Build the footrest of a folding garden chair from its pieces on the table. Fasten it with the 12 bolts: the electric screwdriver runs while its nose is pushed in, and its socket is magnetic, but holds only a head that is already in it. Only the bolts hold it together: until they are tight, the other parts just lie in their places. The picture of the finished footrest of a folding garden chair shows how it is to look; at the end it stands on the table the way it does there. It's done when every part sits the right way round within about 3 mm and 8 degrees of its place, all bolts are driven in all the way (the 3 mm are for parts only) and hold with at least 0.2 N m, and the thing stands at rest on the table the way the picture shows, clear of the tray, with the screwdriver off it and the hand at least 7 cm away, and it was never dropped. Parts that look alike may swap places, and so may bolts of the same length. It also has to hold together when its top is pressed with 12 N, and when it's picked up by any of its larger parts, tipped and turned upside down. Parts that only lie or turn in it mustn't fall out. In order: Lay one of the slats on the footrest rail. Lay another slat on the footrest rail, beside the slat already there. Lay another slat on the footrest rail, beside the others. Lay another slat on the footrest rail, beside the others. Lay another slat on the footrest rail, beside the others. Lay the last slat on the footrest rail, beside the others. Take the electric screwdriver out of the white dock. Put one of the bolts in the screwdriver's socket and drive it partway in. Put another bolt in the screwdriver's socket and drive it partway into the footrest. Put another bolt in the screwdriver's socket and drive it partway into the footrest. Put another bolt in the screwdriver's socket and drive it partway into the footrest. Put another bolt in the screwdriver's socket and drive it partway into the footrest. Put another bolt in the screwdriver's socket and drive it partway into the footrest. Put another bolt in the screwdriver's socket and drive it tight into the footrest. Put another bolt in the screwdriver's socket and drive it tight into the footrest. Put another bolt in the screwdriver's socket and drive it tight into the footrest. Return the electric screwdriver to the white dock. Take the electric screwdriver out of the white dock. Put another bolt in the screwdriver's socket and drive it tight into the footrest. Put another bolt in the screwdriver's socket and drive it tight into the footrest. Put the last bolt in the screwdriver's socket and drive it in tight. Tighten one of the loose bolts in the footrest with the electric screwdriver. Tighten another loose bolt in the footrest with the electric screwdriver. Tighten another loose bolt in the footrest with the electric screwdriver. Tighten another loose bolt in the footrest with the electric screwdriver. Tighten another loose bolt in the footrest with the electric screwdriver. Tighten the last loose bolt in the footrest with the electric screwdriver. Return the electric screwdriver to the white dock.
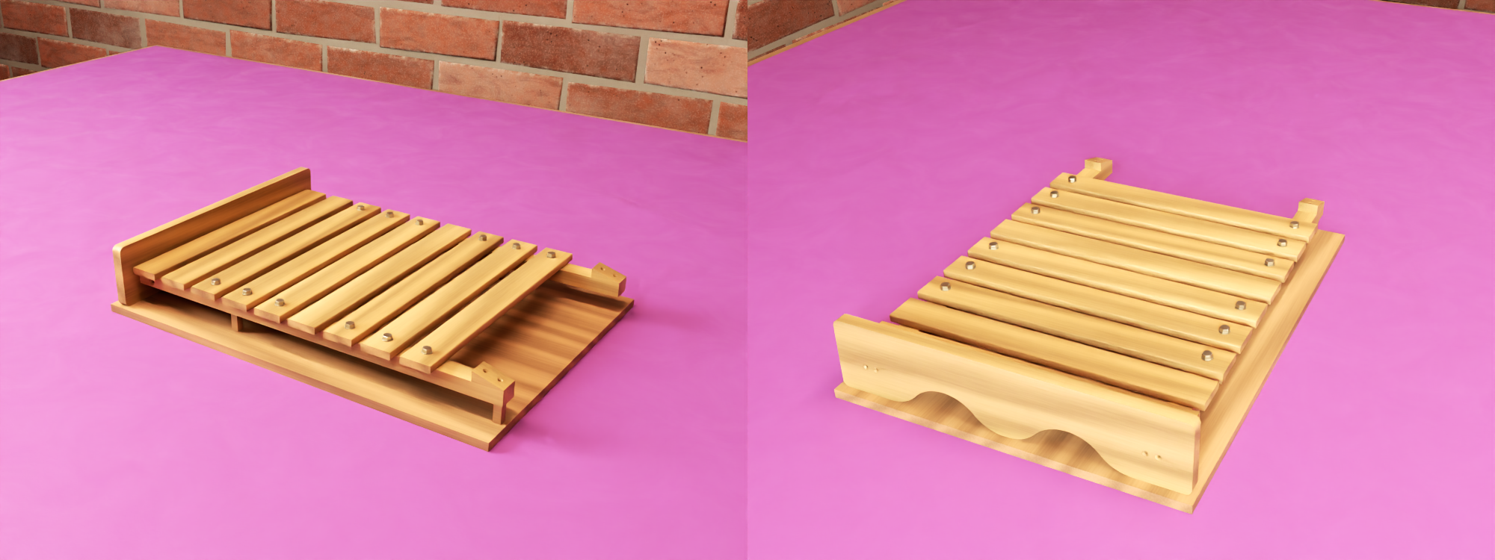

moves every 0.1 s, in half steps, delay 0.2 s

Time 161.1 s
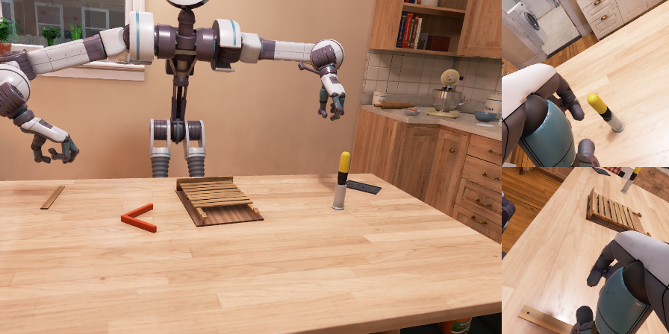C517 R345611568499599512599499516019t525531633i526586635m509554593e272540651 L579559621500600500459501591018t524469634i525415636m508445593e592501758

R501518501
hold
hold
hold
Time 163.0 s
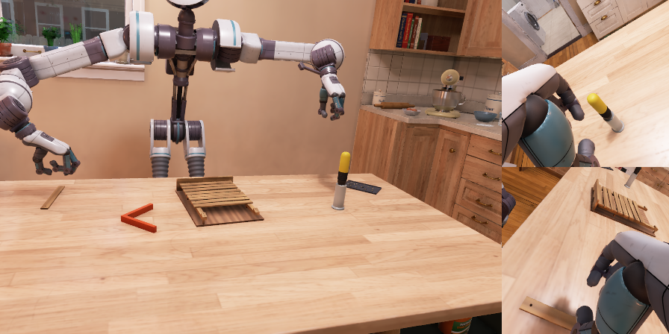C517 R345618568498599512599500516019t525531633i526586635m509554593e273543651 L580559621500600499459501591018t524469634i525415636m508445593e592501758

R490552482500498500500
R488564481500498500500e523538487
R494564487
R496552493
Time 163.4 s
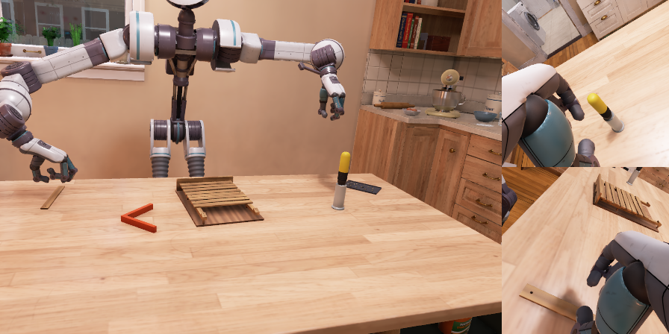C517 R343627566499599512599499517019t525531633i526586635m509554593e277549649 L580560621500600500459501591018t524469634i525415636m508445593e592501758

R500536500
R500520500
R501514501
R500510500
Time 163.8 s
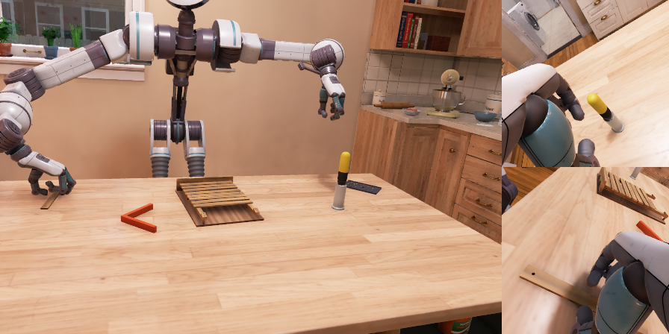C517 R342635565499599512599499517019t525531633i526586635m509554593e279554649 L579559621500600499459501591018t524469634i525415636m508445593e592501758

hold
hold
Rt499499501i499500501
hold
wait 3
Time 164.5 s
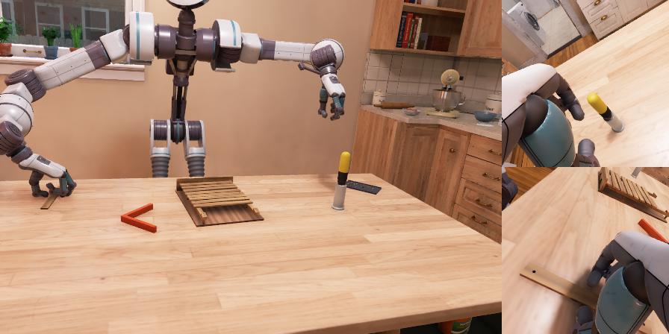C517 R342636565498599512599499517019t524530633i525586635m509554593e279554649 L580560621500600500459501591018t524469634i525415636m508445593e592501758

hold
R500500500
R500498500t500503500i500497500
Rt500505500i500495500
hold
R500500500i501495500
Ri501495500
Rt500501500i501495500
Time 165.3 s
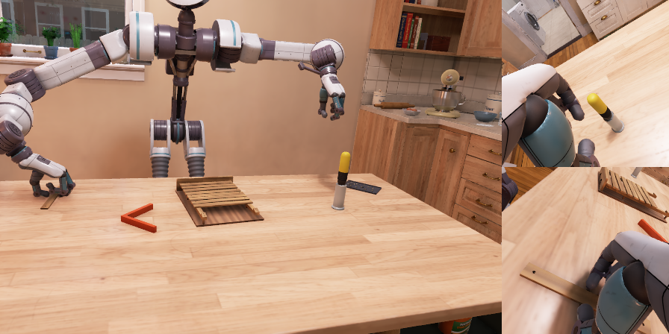C517 R342636565498599512599500517012t524535633i526581635m509554593e279554649 L579559621500600500459501591018t524469634i525415636m508445593e592501758

Rt500502500i500495500
Rt500503500i500495500
Rt500504500i500495500
Ri500501500
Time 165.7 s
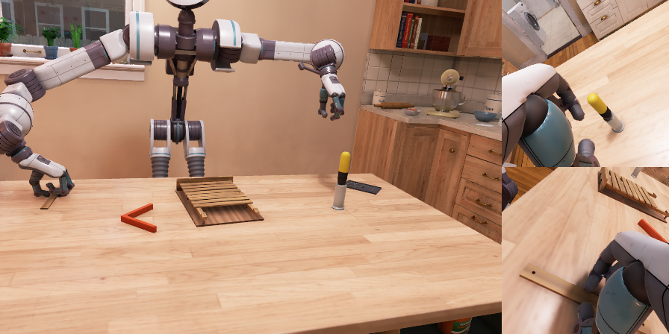C517 R342636565498599512599500517007t524537633i527575635m509554593e279554649 L580559621500600500459501591018t524469634i525415636m508445593e592501758

Rt500501499i500498499
Rt501503498i501496498m500500497
Rt501503498i501494498m500499496
hold
Rt500506498i501494498m500500496
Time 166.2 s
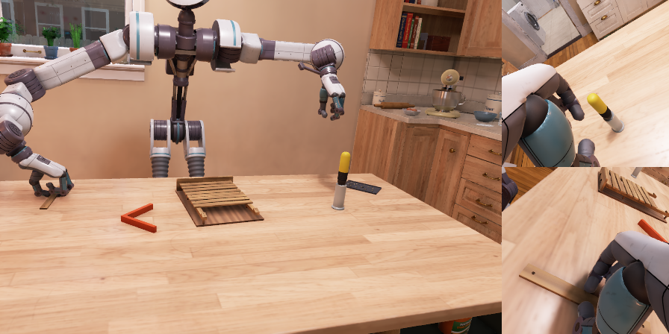C517 R342636565498599512599500517007t524537633i527574636m509554590e279554649 L580559621500600500459501591018t524469634i525415636m508445593e592501758

Rm500500496
Rm500500496
Rm500500496
R500500500m500500496
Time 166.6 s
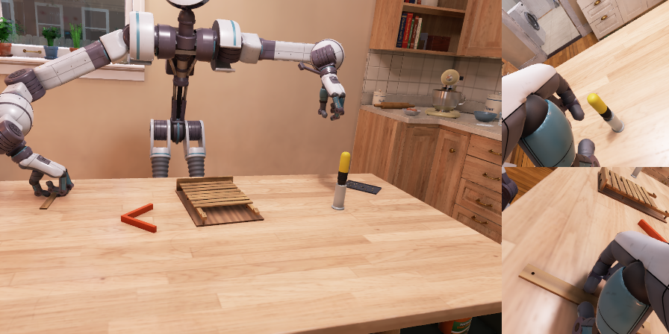C517 R342636565498599512599500517006t524537634i527574636m509554586e279554649 L580559621500600500459501591018t524469634i525415636m508445593e592501758

R507492499m500500496
R517480498501500501500i501494497m500500497
R539468495505508506500m500501497
R558462494511516512500
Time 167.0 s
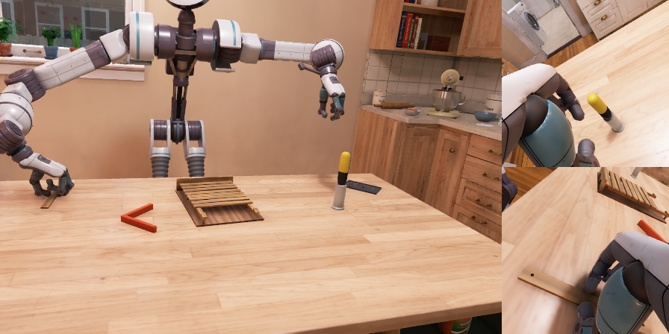C517 R344634565498599512599500517006t524537634i527574636m509554581e279554648 L579559621500600500459501591018t524469634i525415636m508445593e592501758

R578464492514522519500m500502498
R587466490514526522500t501506498
R596470487514530522500
R598472487511530522500
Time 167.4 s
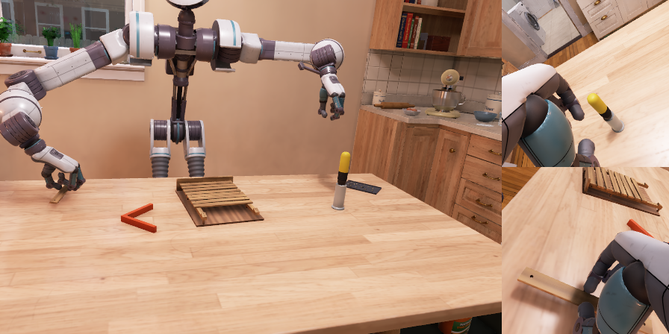C517 R358627563489597522599510504007t524537634i527574636m509556578e284556642 L580559621500600500459500591018t524469634i525415636m508445593e592501758

R605476489510530520500
R608476489506530519500
R611478492502528517500
R612478494501526516500e556520455
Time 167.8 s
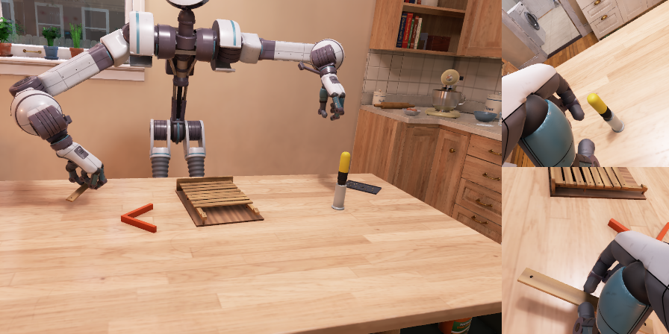C517 R378622561481592533595526484007t524537634i527574636m509556578e295561632 L579559621500600500459500591018t524469634i525415636m508445593e592501758

R612482497499526514500
R612484494497526511500
R611486492494526511500
R612484491492526509500
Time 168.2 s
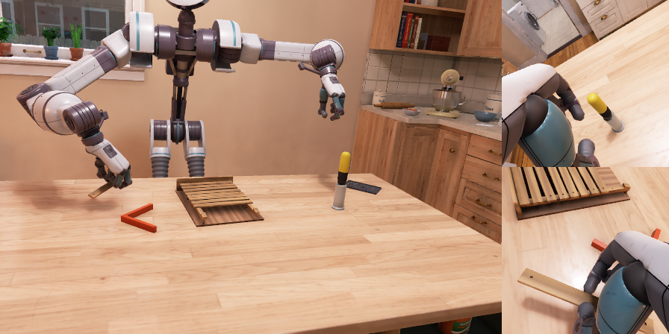C517 R400618559477590537588535467007t524537634i527574636m509556578e308566623 L580559621500600500459500591018t524469634i525415636m508445593e592502758

R612486491491524508500
R612488491490524506500
R612490491488526505500
R612488491489526502500
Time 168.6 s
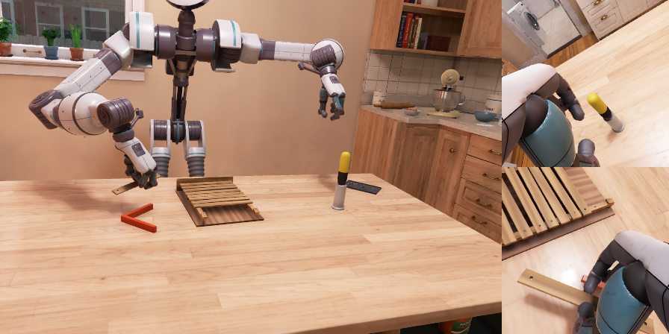C517 R423615557478590536578539451007t524537634i527574636m509556578e323571615 L580559621500600500459500591018t524469634i525415636m508445593e592502758

R612490491487526501500t502506497
R611492490484526501500
R609494494483526499500
R606494496482526495500
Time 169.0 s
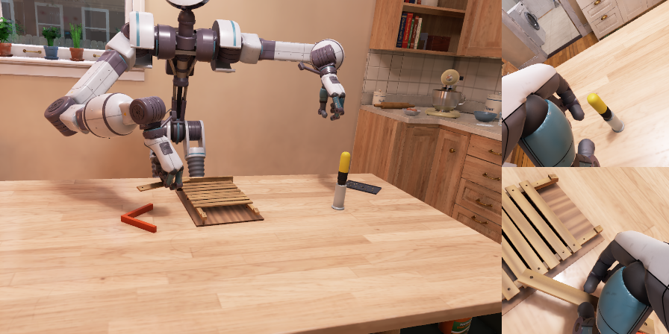C517 R446613554483593533566536434007t525537634i527574636m509556578e341575610 L579559621500600500459500591018t524469634i525415636m508445593e592501758

R608496498479526492500t500506498
R608502498477528489500e568524504
R602504497475528484500
R595508498476526482500
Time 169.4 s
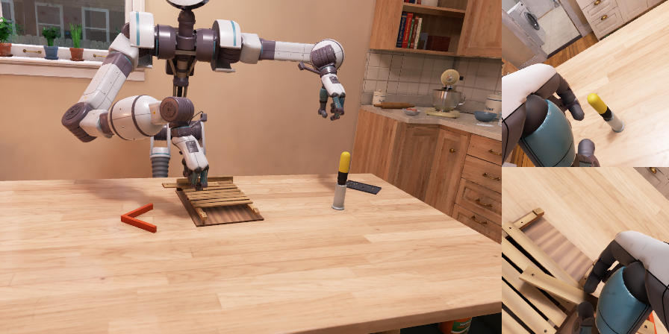C517 R468612553492597523553524419007t525537634i527573636m509556578e356579609 L579559621500600500459500591018t524469634i525415636m508445593e592502758

R584514498479524479500
R574520496479520479500t501506497
R554524495484514485500
R536526498
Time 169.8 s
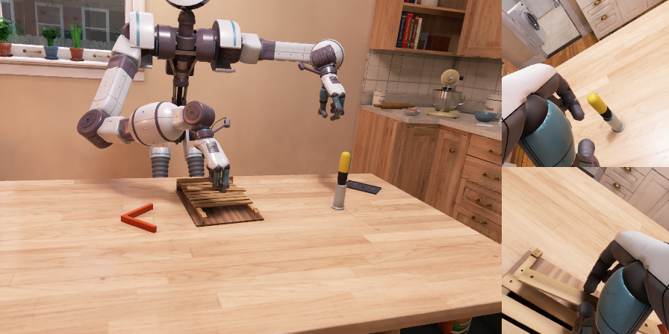C517 R486614551508599509540505409008t524537634i527573636m509556578e367585613 L580559621500600500459501591018t524469634i525415636m508445593e592502758

R516518499
hold
hold
R499500499499500499500
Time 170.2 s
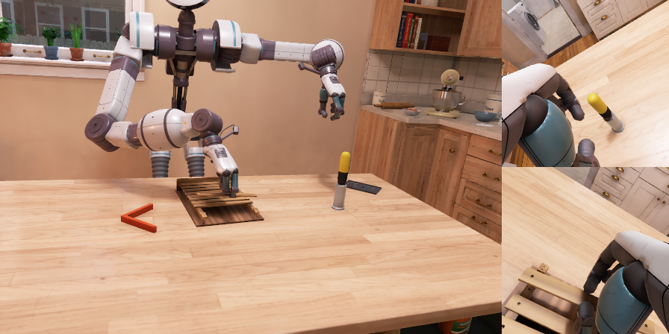C517 R492617550511599505538501407008t525537634i527573636m509556578e370588615 L580560621500600500459501591018t524469634i525415636m508445593e592502758

hold
hold
hold
hold
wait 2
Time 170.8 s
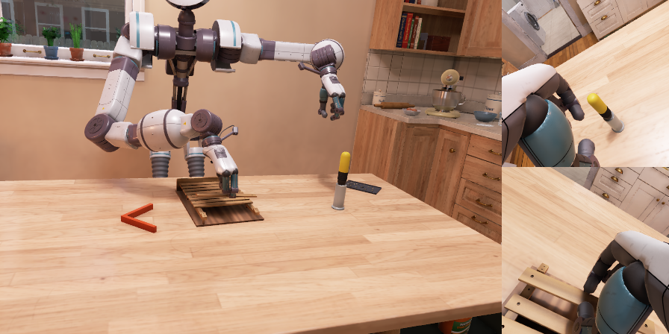C517 R492617550512599504538500407008t525537634i527573636m509556578e370588615 L580559621500600500459501591018t524469634i525415636m508445593e592502758

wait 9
R500502500501500501500
R500506500506500500500
R499512499513500499500
R499520496523502499500
R499524496528502499500e513490491
R500526494526502499500
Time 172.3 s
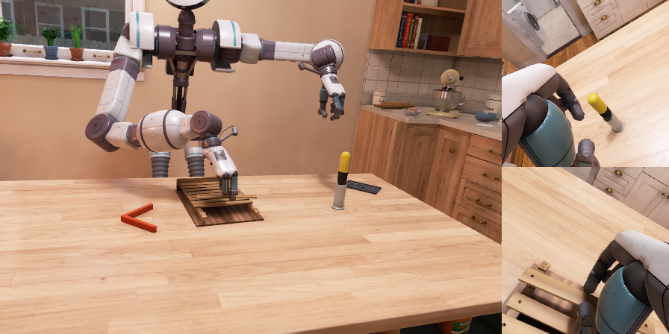C517 R491620550512598513538507408008t525537634i527573636m509556578e371588615 L579559621500600500459501591018t524469634i525415636m508445593e592502758

R499524496520500498500
R501522499511500498500
R500516500
R501514501
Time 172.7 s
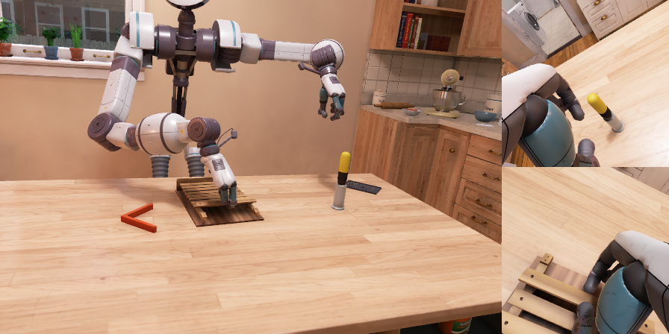C517 R491625550513595527537521409008t525537634i527573636m509556578e374587614 L580560621500600500459500591018t524469634i525415636m508445593e592501758

R499512499
R500508500
R500504500t500505498i501496498
Rt500502499i500499499
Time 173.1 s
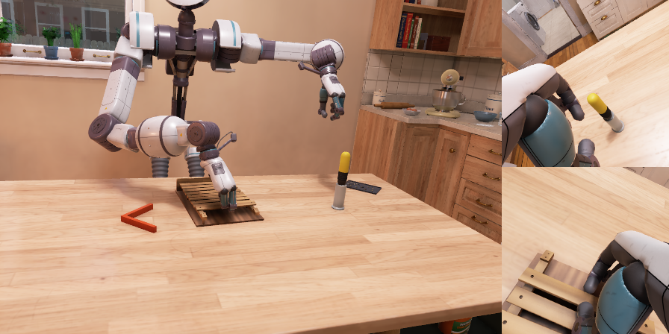C517 R491627550513595527537520409008t525537634i527573636m509556578e374587615 L580559621500600500459501591018t524469634i525415636m508445593e592501758

Rt500499500i500501500
hold
R500500500501500501500t500498500i500501500
Rt500497500i499504500m500499504
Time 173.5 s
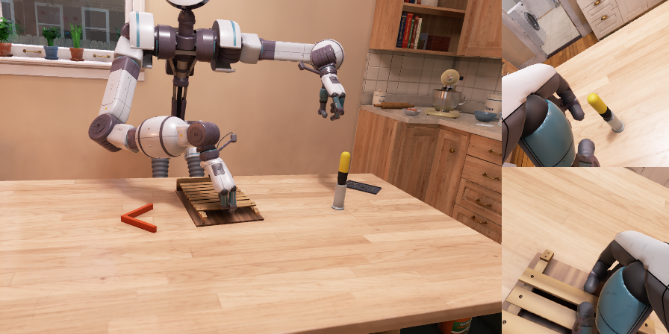C517 R492627550513595527537520409008t524537634i527574636m509556578e374588615 L580559621500600500459501591018t524469634i525415636m508445593e592501758

Rt500495500i499508500m500498508
Rt500494501i499510500m500498509
Rt500496500m500499509
Rt500499500m500500507
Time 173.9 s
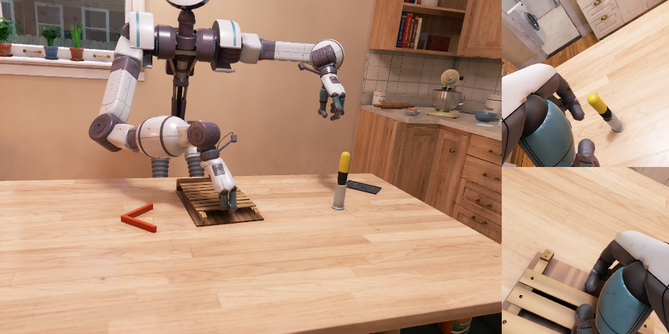C517 R492627550513595528537521410016t524532634i526581636m509554585e374587615 L580559621500600500459501591018t524469634i525415636m508445593e592501758

Rt500501499
hold
Rm500500501
hold
